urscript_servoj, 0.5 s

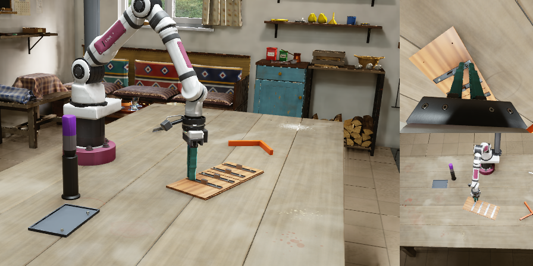R joints 13 42 108 -9 35 -55, 379 -88 784, 1 0 -100, -55 83 -1, 12. Camera 752 -1339 1242, -26 93 -25, 96 28 4
servoj([0.2273, 0.7267, 1.8901, -0.1600, 0.6038, -0.9618])
rq_move(218)

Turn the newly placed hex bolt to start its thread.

servoj([0.2297, 0.7255, 1.8894, -0.1537, 0.6066, -1.2037])
rq_move(255)
